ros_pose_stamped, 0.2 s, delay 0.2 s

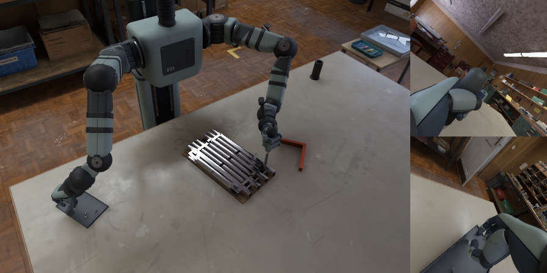R 384 -564 29, 0 0 -100, -77 -64 0, 4, tips 15 28 91, 15 52 92, 5 36 62, -9 34 55. L 603 37 182, 26 -96 11, -96 -27 -10, 0, tips 31 -55 85, 16 -28 62, 5 -27 61, -7 -24 57. Base. Camera 1101 -506 939, -59 38 -71, 54 84 1
right_pose: {position: {x: 0.3835, y: -0.5642, z: 0.0294}, orientation: {x: -0.904, y: 0.427, z: 0.000, w: 0.001}}
right_gripper: {position: 0.0039}
right_thumb: {thumb_x: 0.0150, thumb_y: 0.0276, thumb_z: 0.0906}
right_index: {index_x: 0.0152, index_y: 0.0518, index_z: 0.0920}
right_middle: {middle_x: 0.0054, middle_y: 0.0363, middle_z: 0.0620}
right_ring: {ring_x: -0.0086, ring_y: 0.0335, ring_z: 0.0554}
left_pose: {position: {x: 0.6028, y: 0.0374, z: 0.1819}, orientation: {x: 0.510, y: -0.432, z: 0.612, w: 0.423}}
left_gripper: {position: 0.0000}
left_thumb: {thumb_x: 0.0309, thumb_y: -0.0550, thumb_z: 0.0852}
left_index: {index_x: 0.0163, index_y: -0.0281, index_z: 0.0619}
left_middle: {middle_x: 0.0045, middle_y: -0.0271, middle_z: 0.0611}
left_ring: {ring_x: -0.0072, ring_y: -0.0239, ring_z: 0.0574}
base: {forward: 0.0000, left: 0.0000, turn_left: 0.000}

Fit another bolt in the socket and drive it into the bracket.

right_pose: {position: {x: 0.3834, y: -0.5643, z: 0.0293}, orientation: {x: -0.904, y: 0.427, z: 0.000, w: 0.001}}
right_gripper: {position: 0.0040}
right_thumb: {thumb_x: 0.0151, thumb_y: 0.0275, thumb_z: 0.0905}
right_index: {index_x: 0.0152, index_y: 0.0513, index_z: 0.0919}
right_middle: {middle_x: 0.0054, middle_y: 0.0366, middle_z: 0.0624}
right_ring: {ring_x: -0.0086, ring_y: 0.0335, ring_z: 0.0555}
left_pose: {position: {x: 0.6020, y: 0.0402, z: 0.1820}, orientation: {x: 0.510, y: -0.433, z: 0.612, w: 0.422}}
left_thumb: {thumb_x: 0.0279, thumb_y: -0.0614, thumb_z: 0.0813}
left_index: {index_x: 0.0179, index_y: -0.0371, index_z: 0.0450}
left_middle: {middle_x: 0.0046, middle_y: -0.0372, middle_z: 0.0472}
left_ring: {ring_x: -0.0081, ring_y: -0.0349, ring_z: 0.0434}
